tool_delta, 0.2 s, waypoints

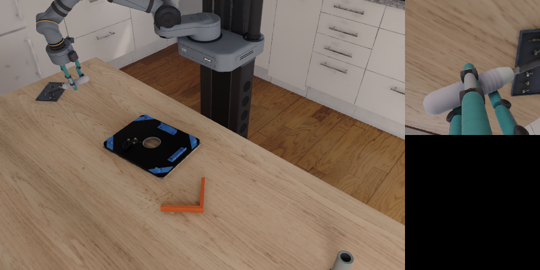R -558 825 1355, 8 98 20, -83 18 -52, 45. Base. Camera 1651, 0 64 77, 100 0 0

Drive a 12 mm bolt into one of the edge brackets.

R500501503499500500486 B500500500
